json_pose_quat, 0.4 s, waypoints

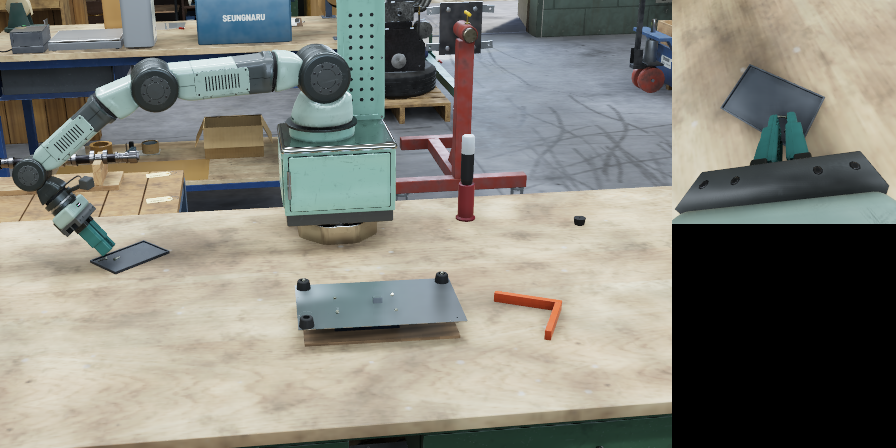R 110 -528 36, 13 63 -77, 98 -19 1, 12. Camera 2013 -197 838, -92 9 -38, 10 99 -2
{"arm": {"position": [0.110, -0.528, 0.036], "rotation": [0.215, -0.725, -0.598, -0.266], "gripper": 0.012}}

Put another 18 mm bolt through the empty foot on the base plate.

{"arm": {"position": [0.110, -0.528, 0.030]}}
